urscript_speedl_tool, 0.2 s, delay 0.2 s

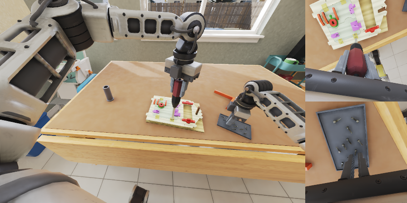R 396 429 320, 0 100 0, -49 0 -87, 10. L 99 242 330, 1 100 0, 71 -1 -70, 34. Base. Head 20 42. Camera 458, 0 67 74, 100 0 0

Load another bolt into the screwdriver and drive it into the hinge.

speedl(in_tool([0.001, -0.001, 0.016, 0.00, 0.00, 0.00]), a=5) # right
rq_move(231) # right
speedl(in_tool([0.001, 0.000, 0.013, 0.00, 0.00, 0.00]), a=5) # left
rq_move(254) # left
set_base([0.000, 0.000, 0.00])
set_head([0.00, 0.00])
